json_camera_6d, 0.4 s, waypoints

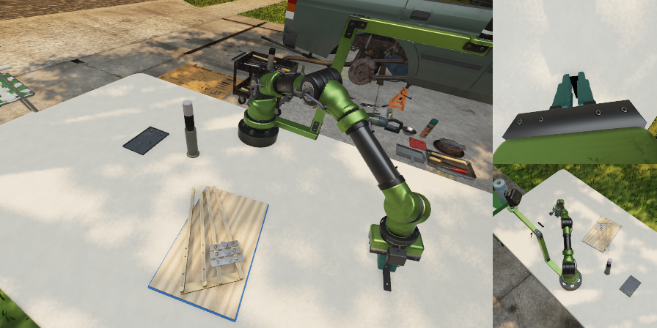R 354 251 557, 21 77 60, 92 5 -39, 15. Camera 562, 8 -72 -69
{"arm": {"position": [0.354, 0.251, 0.557], "rotation": [0.331, -0.633, 0.700, 0.920, 0.053, -0.387], "gripper": 0.015}}

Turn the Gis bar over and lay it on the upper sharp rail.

{"arm": {"position": [0.353, 0.241, 0.547], "rotation": [0.332, -0.633, 0.699, 0.920, 0.054, -0.388], "gripper": 0.012}}
